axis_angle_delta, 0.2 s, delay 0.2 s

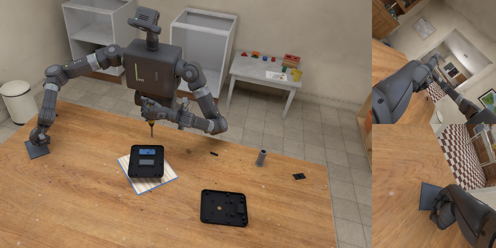R 495 -418 44, -24 11 -97, 37 -91 -19, 0, tips 17 39 107, 19 52 109, 6 45 63, -11 43 56, -22 42 51. L 325 70 351, -47 -87 13, -88 45 -14, 0, tips 66 -95 80, 21 -37 71, 5 -34 68, -11 -36 71, -29 -44 73. Base. Camera 1317 509 1126, -75 -17 -65, -28 96 7

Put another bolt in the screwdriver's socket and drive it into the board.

right position: -2.9 2.8 1.0; rotation: 0.36 0.44 0.82 27.5; thumb: 0.4 2.2 -1.5; index: 0.5 -1.9 -1.6; middle: 0.0 0.0 0.0; ring: 0.0 0.0 0.0; little: 0.0 0.0 0.0
left position: 1.1 -2.4 0.5; rotation: 0.09 0.79 0.61 4.8; thumb: -0.1 -0.1 0.0; index: 0.0 -0.1 -0.3; middle: 0.0 -0.1 -0.5; ring: 0.0 0.0 -0.5; little: 0.0 0.0 -0.1
base: 0.0 0.0 0.0
